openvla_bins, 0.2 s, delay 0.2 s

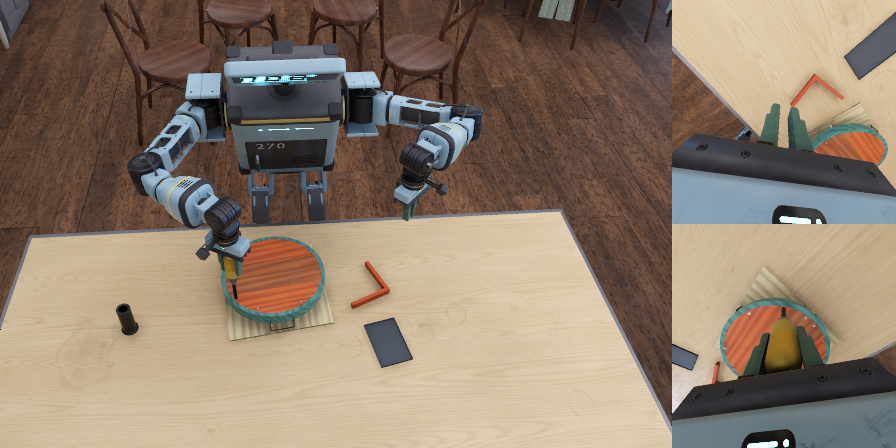R -287 121 1674, -2 70 71, -91 -31 28, 35. L 210 -28 1771, -2 70 71, -64 54 -55, 13. Base. Camera 1495, 3 -70 -71

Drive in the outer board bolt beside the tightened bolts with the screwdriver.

128 124 124 128 128 128 47 128 128 128 128 128 128 30 128 128 128
